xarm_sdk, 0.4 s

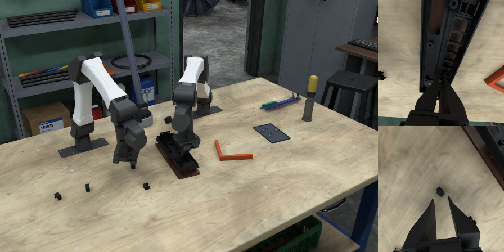R 315 -199 56, -14 11 -98, 62 78 0, 32. L 388 -21 50, 15 -2 -99, 16 99 0, 6. Camera 1456 -687 853, -74 48 -48, 54 84 0
right.set_servo_cartesian([315.3, -199.5, 56.5, -180.0, -10.2, 141.5])
right.set_gripper_position(361)
left.set_servo_cartesian([388.3, -21.3, 50.1, 179.9, 8.7, 170.8])
left.set_gripper_position(73)

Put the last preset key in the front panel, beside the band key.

right.set_servo_cartesian([315.4, -199.6, 56.5, -180.1, -10.2, 141.5])
right.set_gripper_position(367)
left.set_servo_cartesian([388.1, -20.9, 73.4, 179.8, 8.7, 170.8])
